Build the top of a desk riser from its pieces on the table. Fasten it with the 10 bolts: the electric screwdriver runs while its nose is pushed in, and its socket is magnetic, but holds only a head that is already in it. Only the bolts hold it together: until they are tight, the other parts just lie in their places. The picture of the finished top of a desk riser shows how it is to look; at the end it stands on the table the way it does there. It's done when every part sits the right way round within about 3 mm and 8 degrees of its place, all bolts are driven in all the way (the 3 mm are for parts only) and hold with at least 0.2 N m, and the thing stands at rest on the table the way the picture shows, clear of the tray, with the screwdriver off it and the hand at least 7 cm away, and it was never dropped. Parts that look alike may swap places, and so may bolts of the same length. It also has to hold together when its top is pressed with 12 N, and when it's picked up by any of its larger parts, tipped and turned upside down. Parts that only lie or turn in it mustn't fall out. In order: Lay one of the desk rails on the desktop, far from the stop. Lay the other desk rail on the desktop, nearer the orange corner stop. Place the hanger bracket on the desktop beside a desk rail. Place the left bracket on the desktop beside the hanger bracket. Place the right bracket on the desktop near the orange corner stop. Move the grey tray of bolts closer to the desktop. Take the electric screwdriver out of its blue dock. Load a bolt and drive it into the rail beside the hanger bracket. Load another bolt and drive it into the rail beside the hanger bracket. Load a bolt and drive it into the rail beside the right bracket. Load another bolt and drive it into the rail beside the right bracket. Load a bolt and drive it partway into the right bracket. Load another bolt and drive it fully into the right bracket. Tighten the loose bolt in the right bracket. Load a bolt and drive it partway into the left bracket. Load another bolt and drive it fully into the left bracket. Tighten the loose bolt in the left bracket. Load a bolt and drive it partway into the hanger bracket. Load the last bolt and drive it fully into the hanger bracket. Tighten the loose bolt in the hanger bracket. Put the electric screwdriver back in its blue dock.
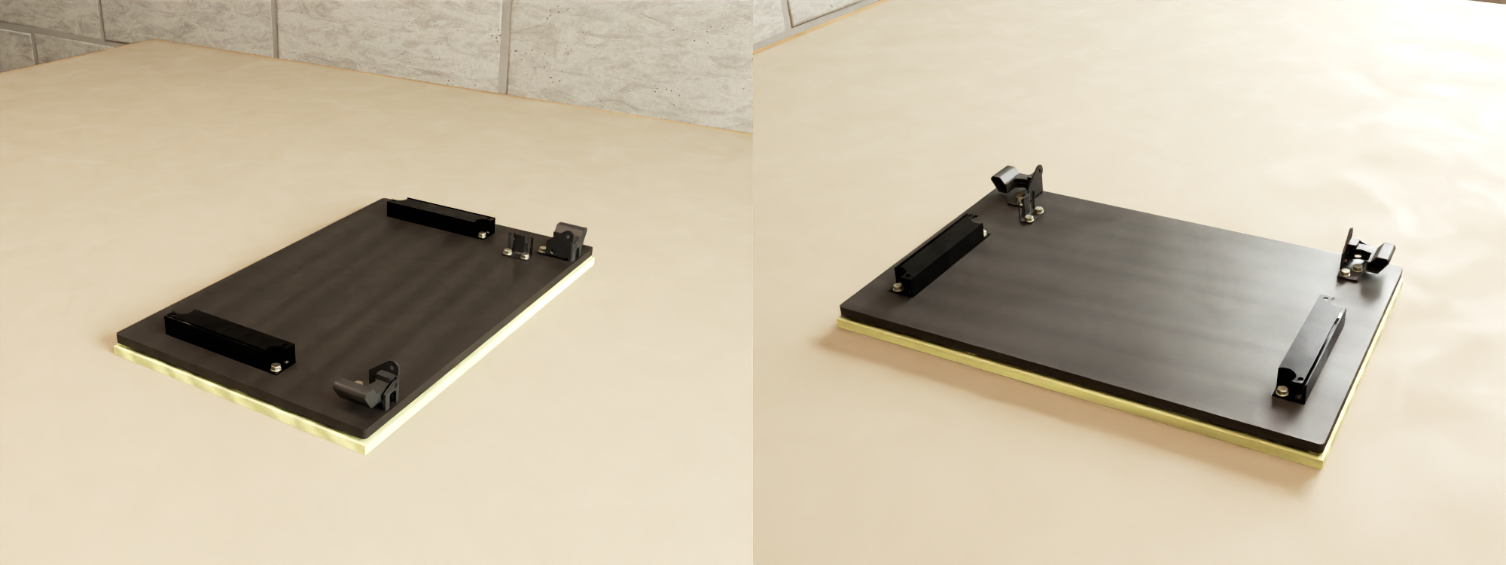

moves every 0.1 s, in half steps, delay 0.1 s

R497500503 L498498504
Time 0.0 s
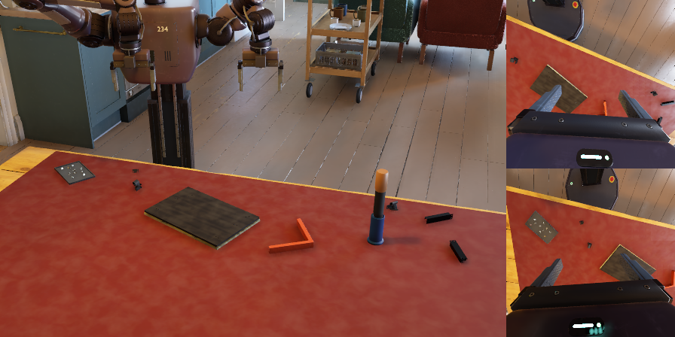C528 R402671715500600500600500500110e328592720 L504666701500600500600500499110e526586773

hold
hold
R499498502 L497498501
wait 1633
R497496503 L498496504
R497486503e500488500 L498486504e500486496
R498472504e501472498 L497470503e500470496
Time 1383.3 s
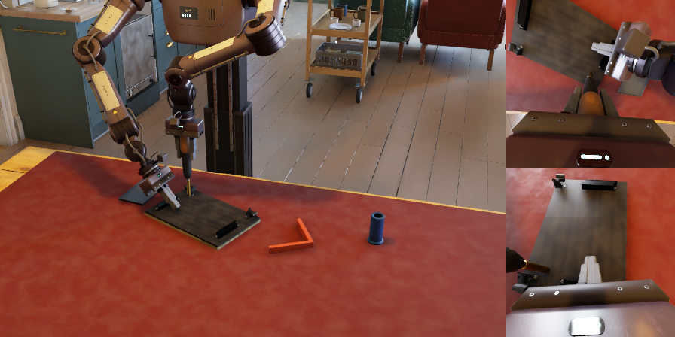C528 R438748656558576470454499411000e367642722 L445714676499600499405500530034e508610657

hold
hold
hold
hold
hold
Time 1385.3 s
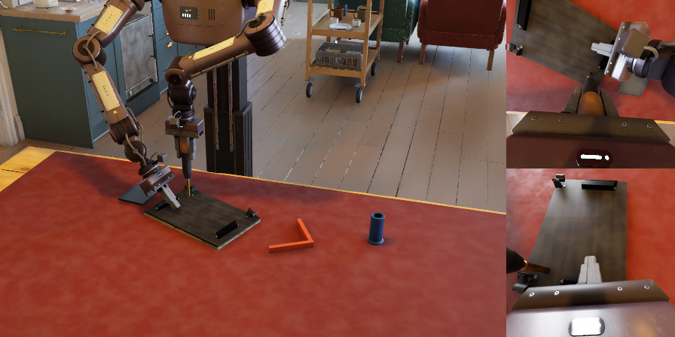C528 R438748656558576470454499411000e367642722 L445714676499600499405500530034e508610657

L504512500
L503510497
L505506498
L505502498
L505498498
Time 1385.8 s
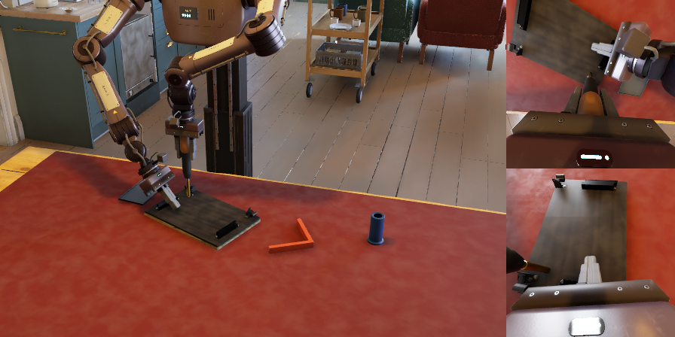C528 R438748656558576470454499411000e367642722 L445714676499600499405500530034e508610657

L503498499
L503498499
hold
L503500499
hold
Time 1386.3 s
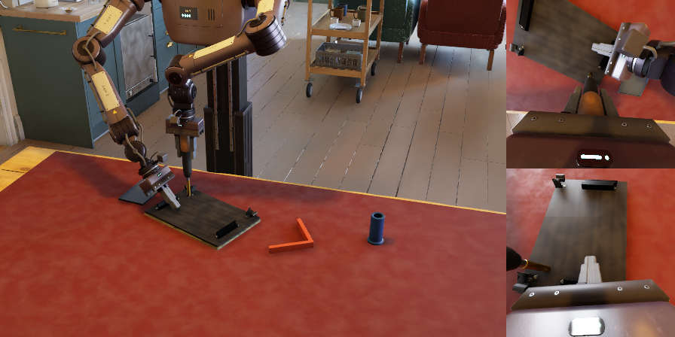C528 R438748656558576470454500411000e367642722 L446713676500600498405500530034e508610657

hold
hold
hold
hold
hold
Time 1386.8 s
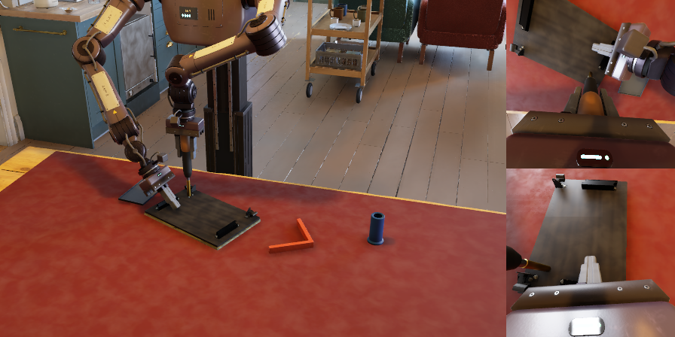C528 R438748656558576470454500411000e367642722 L446713676500600498405500530034e508610657

hold
hold
hold
hold
hold
hold
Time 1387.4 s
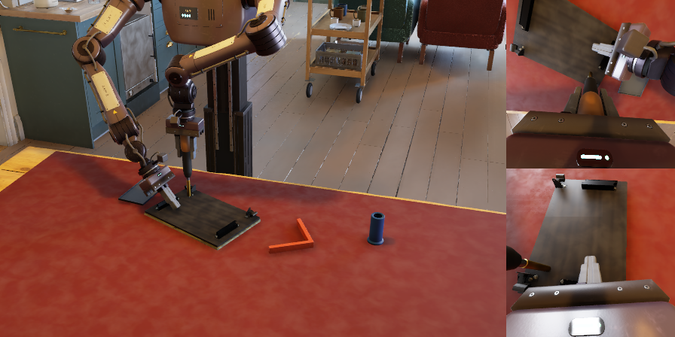C528 R438748656558576470454499411000e367642722 L446713676500600498405500530034e508610657

hold
hold
hold
hold
L502500501
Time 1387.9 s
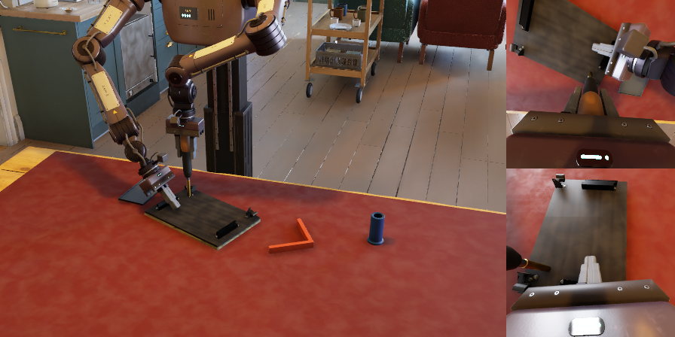C528 R438748656558576470454499411000e367642722 L446713676500600498405500530034e508610657

hold
L499500502
hold
L500500500
L501500498
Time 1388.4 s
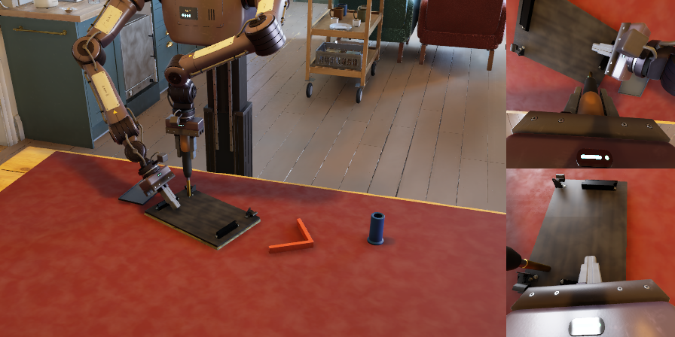C528 R438748656558576470454499411000e367642722 L446713676500600498405501530034e508610657

hold
L503500499
hold
L504500500
L504500502
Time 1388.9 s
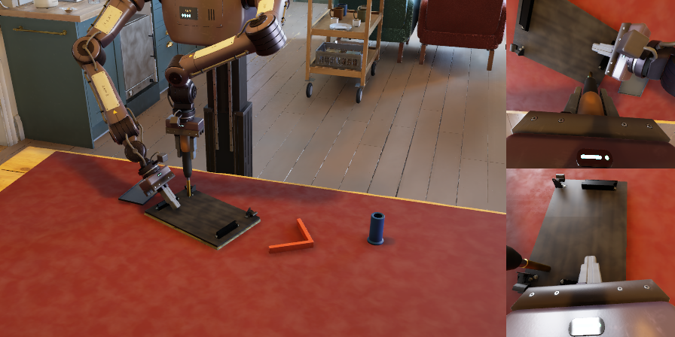C528 R438748656558576470454499411000e367642722 L446713676500600499405500530034e508610657

L501500503
L498500504
hold
L499500502
L498500499
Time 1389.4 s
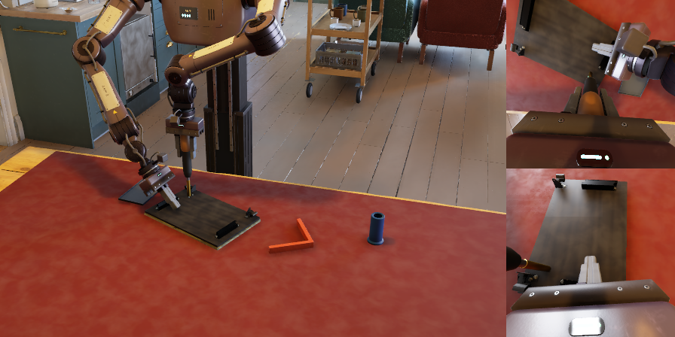C528 R438748656558576470454499411000e367642722 L446713676500600498405501530034e508610657

L499500497
L502498496
hold
hold
hold
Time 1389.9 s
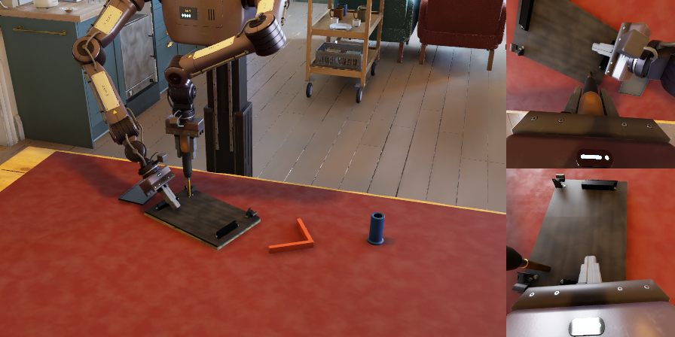C528 R438748656558576470454499411000e367642722 L446713676500600499405500530034e508610657

hold
hold
hold
hold
hold
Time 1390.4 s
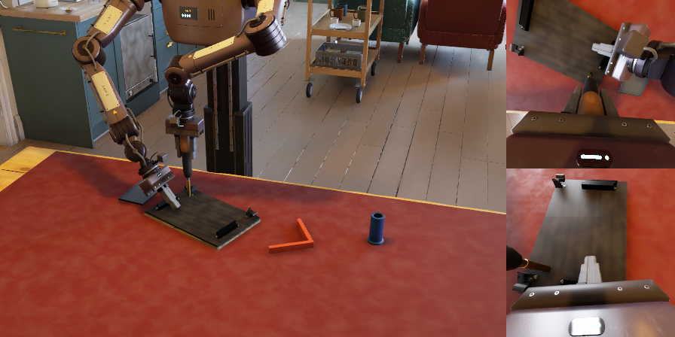C528 R438748656558576470454499411000e367642722 L446713676500600499405500530034e508610657

hold
hold
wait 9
L502500501
hold
L503500503
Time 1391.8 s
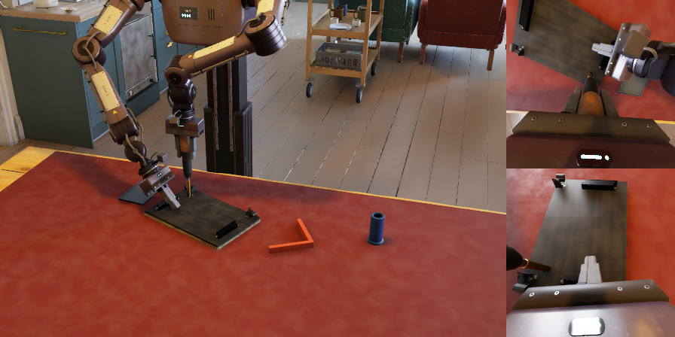C528 R438748656558576470454499411000e367642722 L446713676500600499405500530034e508610657

hold
hold
hold
hold
hold
hold
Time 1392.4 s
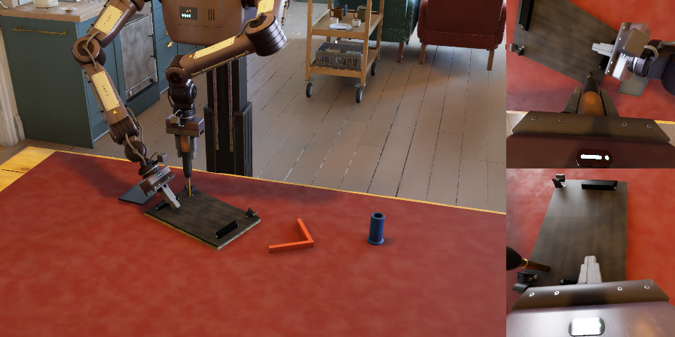C528 R438748656558576470454499411000e367642722 L446713676500600498405500530034e508610657

hold
hold
hold
hold
hold
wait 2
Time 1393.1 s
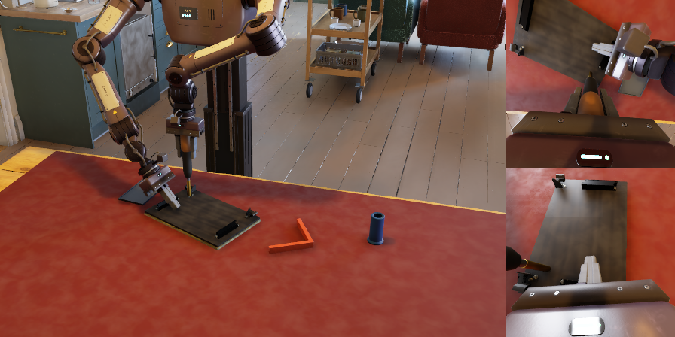C528 R438748656558576470454499411000e367642722 L446713676500600498405500530034e508610657

L502502501
L502504501
hold
L502504501
hold
L502504501
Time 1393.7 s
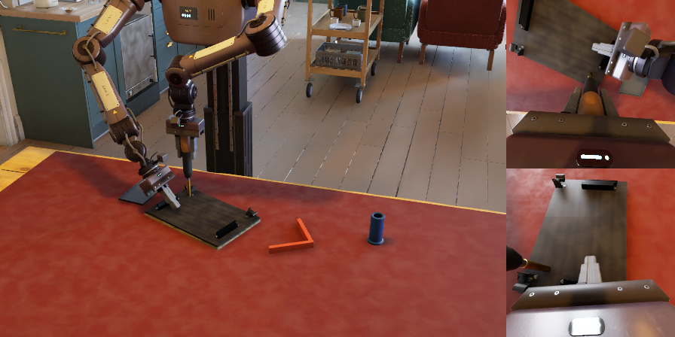C528 R438748656558576470454499411000e367642722 L446714676500600498405500530034e508610657

hold
L502504501
hold
L502506501
hold
